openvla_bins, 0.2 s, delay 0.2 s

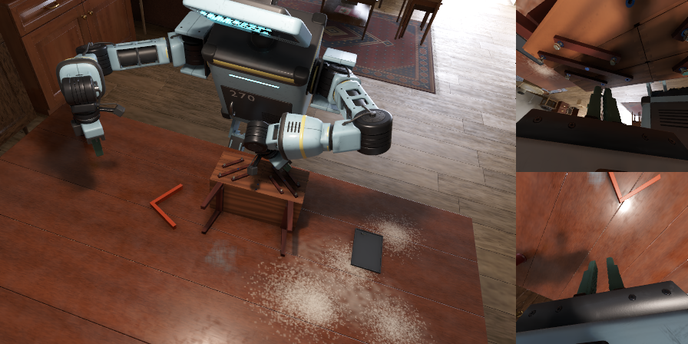R -478 -69 1082, -10 68 73, 50 67 -55, 18. L 92 -19 1184, 45 39 80, -51 -63 59, 6. Base. Camera 1019, 9 -68 -73

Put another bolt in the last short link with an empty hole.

128 128 128 128 128 128 42 128 130 130 128 128 128 0 128 128 128
